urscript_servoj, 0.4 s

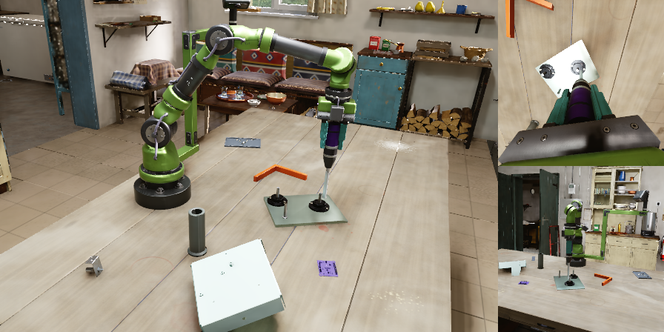R joints -19 30 -4 72 -26 94 61, 465 140 976, -1 0 -100, 96 28 0, 37. Camera 668 -895 1361, -36 84 -41, 91 41 4
servoj([-0.3345, 0.5196, -0.0704, 1.2625, -0.4485, 1.6388, 1.0719])
rq_move(156)

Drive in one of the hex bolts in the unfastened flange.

servoj([-0.3066, 0.3567, -0.0743, 1.4308, -0.4591, 1.7538, 0.9789])
rq_move(181)
